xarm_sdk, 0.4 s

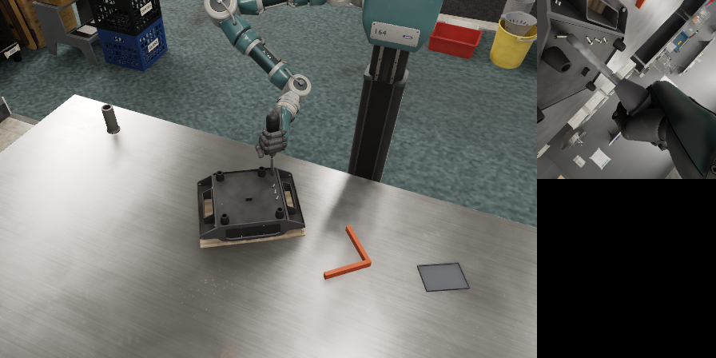R 507 -244 209, 77 -63 -14, 58 77 -28, 0, tips 37 64 103, 19 34 73, 6 33 74, -9 29 71, -21 27 70. Base. Camera 1330 145 1010, -65 -27 -71, -39 92 1
arm.set_servo_cartesian([507.0, -243.9, 208.8, -115.7, 71.6, -153.9])
arm.set_gripper_position(0)
arm.move_thumb(36.6, 64.1, 102.6)
arm.move_index(19.5, 33.9, 73.5)
arm.move_middle(5.6, 33.3, 73.7)
arm.move_ring(-8.5, 28.7, 71.2)
arm.move_little(-21.4, 27.4, 69.7)
base.move(0.0, 0.0, 0.0)

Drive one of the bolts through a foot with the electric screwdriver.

arm.set_servo_cartesian([498.7, -253.3, 209.2, -115.5, 71.5, -169.0])
arm.move_thumb(34.4, 73.9, 96.7)
arm.move_index(20.3, 42.2, 51.9)
arm.move_middle(6.3, 40.4, 50.7)
arm.move_ring(-10.5, 38.7, 46.2)
arm.move_little(-23.0, 39.8, 44.1)
base.move(0.0, 0.1, 0.0)
